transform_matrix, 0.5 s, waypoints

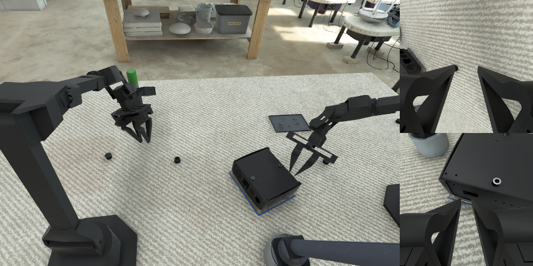R 219 -108 56, -44 52 -73, 77 64 -1, 16. L 357 346 100, -36 -33 -87, 51 71 -48, 35. Camera -121 261 625, 67 -13 -73, -14 -99 5
right matrix: -0.464 0.769 -0.440 0.219 0.569 0.640 0.516 -0.108 0.678 -0.011 -0.735 0.056; gripper: 0.016
left matrix: -0.779 0.510 -0.365 0.357 0.620 0.714 -0.327 0.346 0.094 -0.481 -0.872 0.100; gripper: 0.035

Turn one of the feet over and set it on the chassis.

right matrix: -0.462 0.771 -0.438 0.225 0.574 0.637 0.515 -0.125 0.676 -0.013 -0.737 0.082; gripper: 0.040
left matrix: -0.854 0.513 -0.081 0.370 0.519 0.851 -0.084 0.448 0.026 -0.114 -0.993 0.060; gripper: 0.036
